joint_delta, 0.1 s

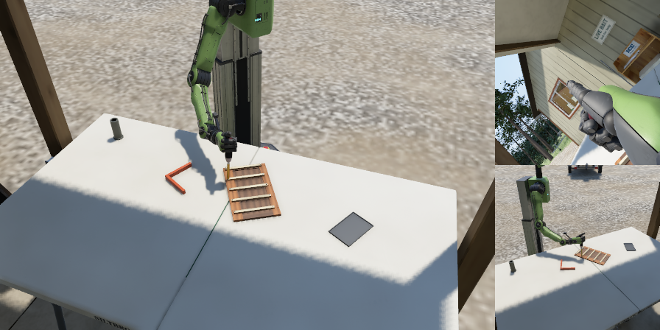R joints 7 31 59 37 115, 586 -385 204, 76 65 10, 62 -76 23, 0, tips 67 95 80, 22 35 65, 5 32 60, -11 30 59. Torso joints 763. Base. Camera 1699 -1058 1197, -65 40 -65, 53 85 -1

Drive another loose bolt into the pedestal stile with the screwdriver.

R494495499524474500t498501500i500502495m500504497r500503496 B500500500
